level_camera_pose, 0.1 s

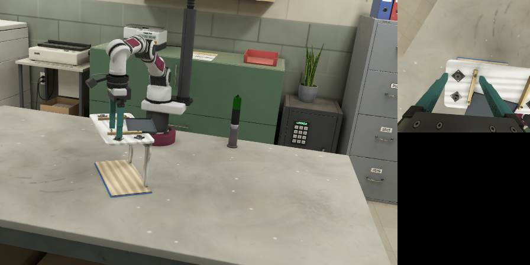R -222 449 1299, 0 100 0, -42 0 91, 76. Camera 669, 3 32 95, 100 -9 0
R445612575500600500458500591076

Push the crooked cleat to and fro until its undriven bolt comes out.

R444611576500600500454500589076
